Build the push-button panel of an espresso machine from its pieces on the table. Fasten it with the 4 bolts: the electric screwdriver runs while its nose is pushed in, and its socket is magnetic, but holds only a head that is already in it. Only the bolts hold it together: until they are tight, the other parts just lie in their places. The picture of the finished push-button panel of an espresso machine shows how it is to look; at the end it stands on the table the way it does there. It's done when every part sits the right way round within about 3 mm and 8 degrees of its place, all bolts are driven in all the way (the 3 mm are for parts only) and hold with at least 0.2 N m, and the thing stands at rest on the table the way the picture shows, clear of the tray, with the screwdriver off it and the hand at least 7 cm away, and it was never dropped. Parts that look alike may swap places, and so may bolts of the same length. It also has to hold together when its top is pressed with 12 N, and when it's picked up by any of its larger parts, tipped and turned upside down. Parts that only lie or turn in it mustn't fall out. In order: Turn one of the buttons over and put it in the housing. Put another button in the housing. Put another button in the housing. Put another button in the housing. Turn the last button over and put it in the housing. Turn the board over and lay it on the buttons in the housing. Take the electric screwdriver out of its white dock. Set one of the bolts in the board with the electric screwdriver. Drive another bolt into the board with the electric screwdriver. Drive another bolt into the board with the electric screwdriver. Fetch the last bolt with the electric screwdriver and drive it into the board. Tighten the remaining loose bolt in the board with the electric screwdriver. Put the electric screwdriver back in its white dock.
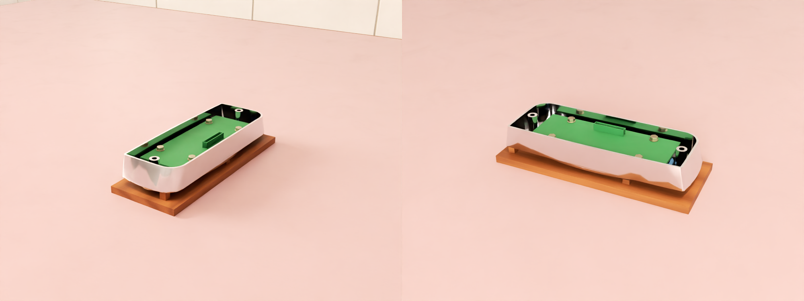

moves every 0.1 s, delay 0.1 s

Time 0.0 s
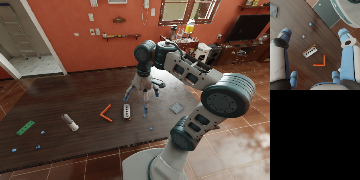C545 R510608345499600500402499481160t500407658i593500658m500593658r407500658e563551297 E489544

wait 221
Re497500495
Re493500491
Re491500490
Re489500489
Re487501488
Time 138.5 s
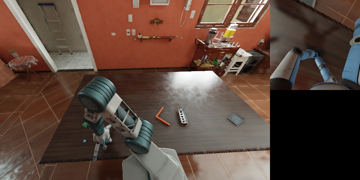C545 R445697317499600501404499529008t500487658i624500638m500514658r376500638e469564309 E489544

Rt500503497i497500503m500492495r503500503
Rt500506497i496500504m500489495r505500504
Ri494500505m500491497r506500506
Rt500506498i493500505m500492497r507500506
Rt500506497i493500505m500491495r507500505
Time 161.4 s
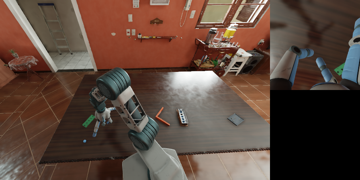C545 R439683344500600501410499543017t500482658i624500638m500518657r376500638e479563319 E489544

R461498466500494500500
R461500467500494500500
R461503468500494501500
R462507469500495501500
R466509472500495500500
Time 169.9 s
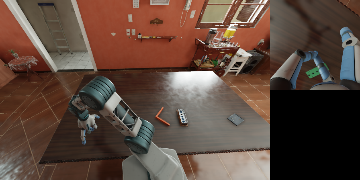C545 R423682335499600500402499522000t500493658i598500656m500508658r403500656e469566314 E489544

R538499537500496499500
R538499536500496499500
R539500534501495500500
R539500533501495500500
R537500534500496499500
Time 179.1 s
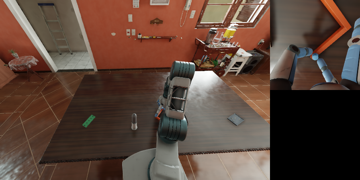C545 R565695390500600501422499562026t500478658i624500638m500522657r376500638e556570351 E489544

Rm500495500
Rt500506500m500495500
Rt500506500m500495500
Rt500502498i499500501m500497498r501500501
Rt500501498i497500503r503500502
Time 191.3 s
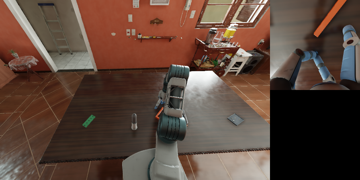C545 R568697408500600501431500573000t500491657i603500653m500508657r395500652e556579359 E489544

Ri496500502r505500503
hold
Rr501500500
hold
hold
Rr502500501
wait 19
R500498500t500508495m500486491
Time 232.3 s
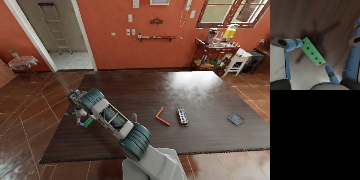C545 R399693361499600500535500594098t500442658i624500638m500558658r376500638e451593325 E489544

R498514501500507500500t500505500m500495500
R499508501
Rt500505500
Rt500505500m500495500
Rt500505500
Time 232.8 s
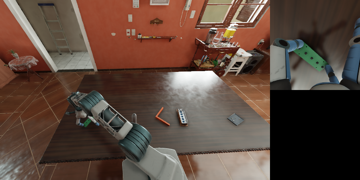C545 R398698361499600500545500589092t500446658i624500638m500557658r376500638e449597325 E489544

Rt500505500
Rt500501500m500495500
Rm500495500
R502502500t500499500m500495500
R502501499m500495500
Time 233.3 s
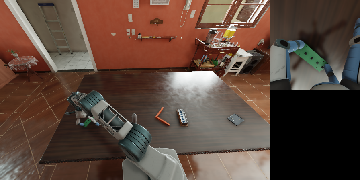C545 R398698361499600500545500589086t500448658i624500638m500552658r376500638e449597325 E489544

Rm500499500
R501500499t500504499i498500502m500495499r502500502
Rt500507499i494500505m500491499r506500505
R501500499i493500506r507500506
Ri493500505r507500506
Ri493500505r507500505
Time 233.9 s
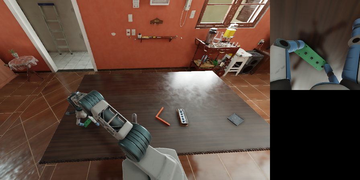C545 R398697361499600500545500589084t500448657i620500642m500551658r380500641e450596325 E489544

Ri493500505r507500505
Ri494500504r507500505
Ri494500504r507500505
Ri494500504r507500505
Ri495500503r507500504
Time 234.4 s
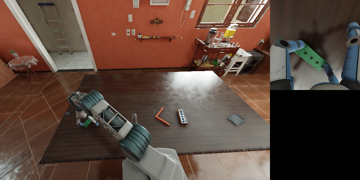C545 R398697361499600500545500589083t500449657i611500648m500551658r390500649e450596325 E489544

Ri495500503r504500502
Ri495500503
Rr502500501
hold
hold
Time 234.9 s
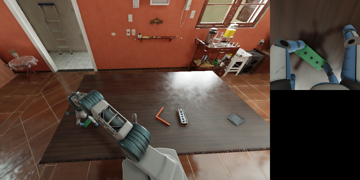C545 R398697361499600500545500589083t500449657i603500653m500551658r397500653e450596325 E489544

hold
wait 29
R501493500
R503481499
R513471503
R527467508500501500500
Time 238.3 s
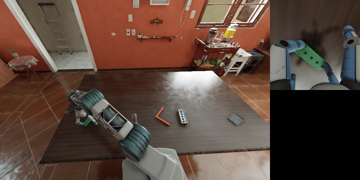C545 R400691361499600501545500589083t500449657i602500653m500551658r398500653e452590325 E489544

R539473514
R546482516500502499500
R550492517500502499500
R551498516499502499500
R552500516499502500500
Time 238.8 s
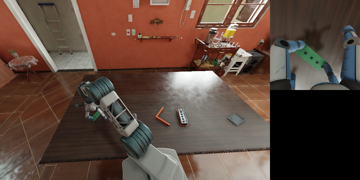C545 R421683368499600501547499588083t500449657i602500653m500551658r398500653e464577327 E489544

R552501516500502500500
R551500516500502499500
R550499517500502499500
R551500516500502499500
R553502514499502500500
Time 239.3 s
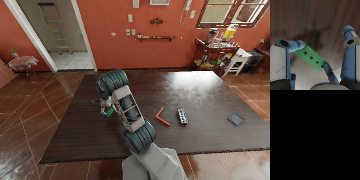C545 R448683377499600501550499586083t500449657i602500653m500551658r398500653e479570332 E489544

R554503511499502500500
R556502508500503499500
R556500505e527491502
R555499501500502500500
R553500494499502500500
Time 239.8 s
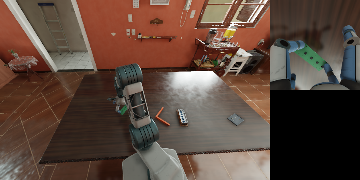C545 R477683382500600501553499585083t500449657i602500653m500551658r398500653e494565336 E489544

R553500489500503499500
R551500486500502499500
R549499485500502500500
R549499484499502500500
R550499483499502499500
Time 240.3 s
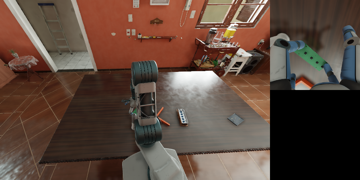C545 R507683375499600501557499582083t500449657i602500653m500551658r398500653e512559333 E489544

R550500482500502499500
R551500482500502500500
R551501483499502500500
R550502484499502499500
R550502484500502499500e523499496
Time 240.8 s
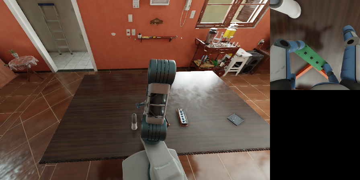C545 R531683366500600501559499581083t500449657i602500653m500551658r398500653e525556330 E489544

R551502483500502500500e521500495
R549505482500502500500e521503499
R546510483499502499500e523506502
R538512486499502499500e521508504
R529511491
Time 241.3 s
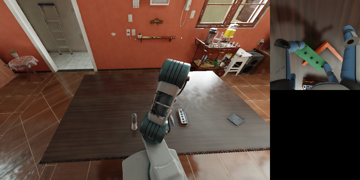C545 R558687357500600500562500578082t500449657i602500653m500550658r398500653e540558330 E489544

R516507495e510506504
R507503498
hold
hold
hold
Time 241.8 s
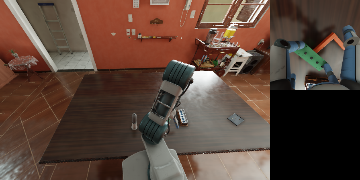C545 R563689356501600500562499578082t500449657i602500653m500550658r398500653e543559331 E489544

hold
hold
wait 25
R500502501
R501506501501500500500
R502508502e502506504
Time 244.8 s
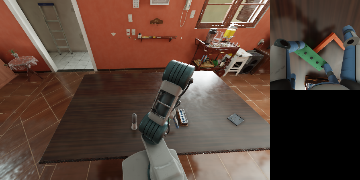C545 R563690356501600500562499578082t500449657i602500653m500550658r398500653e543559331 E489544

R502507501501501500500
R500504500
R500502500
hold
hold
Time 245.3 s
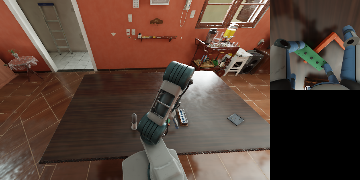C545 R563692356501600502563498578082t500449657i602500653m500550658r398500653e544561332 E489544

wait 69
Rt500504500i501500500m500493499r499500500
Rt500501500i507500496m500498499r493500496
Rt500495500i516500489m500504500r486500491
Rt500493500i520500486m500508500r486500490
Rt500492500m500509500r486500490
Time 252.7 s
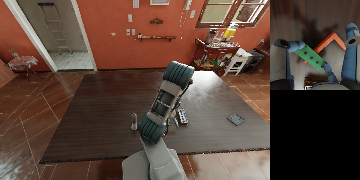C545 R563692356501600502563498578085t500447657i612500647m500551657r389500648e544561332 E489544

Rt500494500m500508500r489500491
Rt500495500i503500497m500506500r493500494
hold
R500499499t500499500m500501500
R500498499t500505500m500493500r501500500
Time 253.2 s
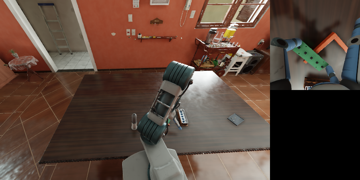C545 R563692356501600502563498578103t500439657i624500638m500561657r376500638e544561332 E489544

R500497499t500511499i497500503m500484498r505500505
R501496500t500517498i494500505m500475496r507500506
R500493500499498500500t500521496i493500506m500469493r507500505
R498488499499491499500t500530492i493500506m500460485r507500505e486495492
R494486499498483498500t500530489i493500505m500462482r507500505
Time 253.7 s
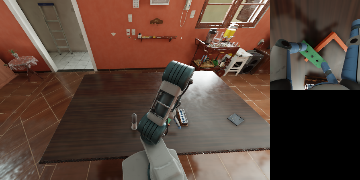C545 R563690356501600501561499579054t500460654i618500643m500533653r383500644e542560331 E489544

R491488499496475498500t500524491i493500505m500471485r507500505
R490493501494470497500t500516495i493500505m500483493r507500505
R489496502493467497500t500509499i493500505m500492500r507500505
R487498502491467496500t500508499i493500505m500495501r507500504
R489499502489468495500t500510497i496500502m500492498r508500504
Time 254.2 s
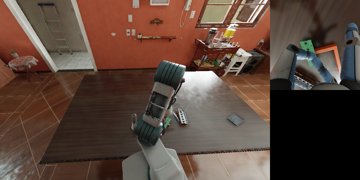C545 R559686356507600494515505599000t500488647i608500651m500501641r393500651e534559329 E489544

R489499501487469494500t500511495i500500499m500490495
R489500501485470493500t500513494i503500498m500488494r506500503
R488501501483471493500t500513493i503500498m500487492
R488501501481472493500t500514492
R489501501479474493500t500515491m500486490
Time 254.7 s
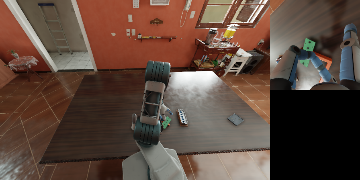C545 R553686356529592475459536584000t500489650i608500651m500500644r402500656e521564340 E489544

R489503501477475492500t500516491i501500499
R491507500477478490500m500485490
R495516498478484487500m500485489
R499522497480490486500t500516490m500484489
R503525497485495487500t500517489m500483488
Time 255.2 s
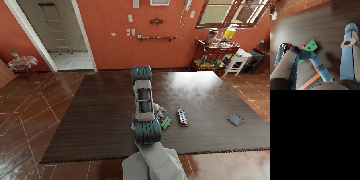C545 R550690355554572457445569547000t500489652i609500650m500500645r403500656e508577354 E489544

R504521497490498489500
R503512498t500518489m500483487
R501504499499500498500m500483487
hold
Rm500483488
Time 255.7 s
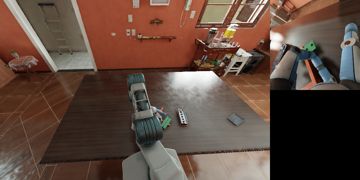C545 R551696354563559450454581536000t500489653i609500650m500500646r403500656e501595363 E489544

Rt500517489m500484488
Rt500516490m500485489
Rm500486490
Rt500515491m500487491
Rm500488492
Rt500514492
Rt500513492m500489493
Rt500513493m500490494
Rt500512493m500491494
Rt500511494m500492495
Rm500492496
Rt500510495m500494497
Rt500509495m500495497
Rt500508496m500495498
Rt500507496m500497499
Rt500506497m500498500
Rt500506497m500499500
Rt500505498m500501501
Rt500496503i512500491m500514508r479500487
hold
Rt500496502
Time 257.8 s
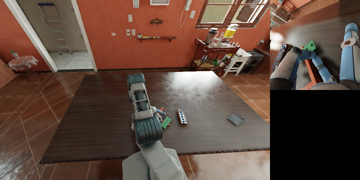C545 R551696354563559450454581537000t500488655i611500649m500504651r399500654e501595363 E489544

Ri506500495r488500491
Ri505500495r492500493
hold
hold
Ri501500499
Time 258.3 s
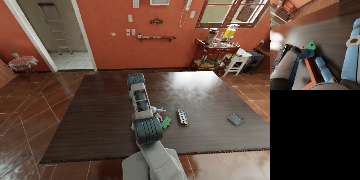C545 R551696354563559450454581537012t500484657i623500639m500515657r377500639e501595363 E489544

hold
Rm500501501
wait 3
R504501499500502500500
R510501497500504500500
R513501494500504500500
R513501492
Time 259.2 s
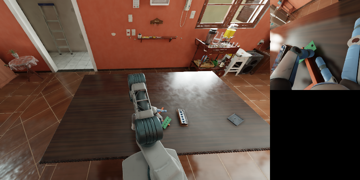C545 R553697353562559449454581538013t500484657i624500638m500516658r376500638e503595364 E489544

R511500491
R510500491
R507500494
Rm500501499
hold
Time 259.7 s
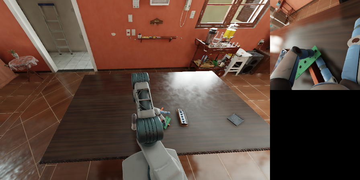C545 R558697349561559448455580539012t500484657i624500638m500516658r376500638e508594364 E489544

Rt500503500m500496500
Rt500505500
Rt500505500
Rt500505500m500495500
Rt500505500m500495500
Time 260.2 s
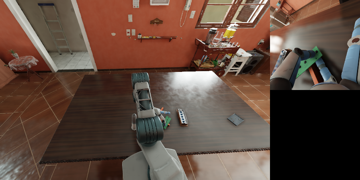C545 R558697349561559447455581539004t500489658i624500638m500512657r376500638e508594364 E489544

Rt500505500m500495500
Rt500503498i499500501m500495497
Rt500506496i496500503m500489493r503500502
Rt500509493i493500506m500484489r507500506
Ri493500506m500486491
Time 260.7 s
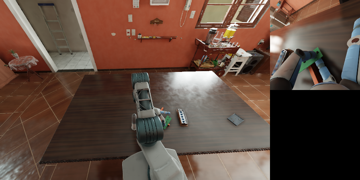C545 R558697349561559447455581539000t500492657i622500640m500509657r378500640e508594364 E489544

Rt500510495i493500505m500486492r507500505
Ri493500505r507500505
Ri493500505r507500505
Rt500509495i493500505r507500505
Ri493500505r507500505
